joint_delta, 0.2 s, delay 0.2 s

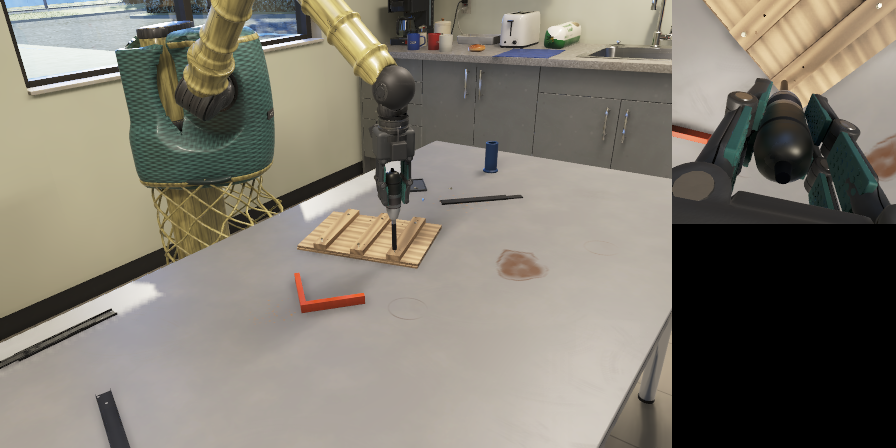R joints 145 22 -25 91 -1 -51 36, 693 -623 932, -2 4 -100, 93 38 -1, 33. Torso joints 528. Base. Camera 831 -1718 1374, -22 88 -42, 98 21 -6

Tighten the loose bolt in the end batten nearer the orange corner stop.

R495499500498499499501491 B500500500
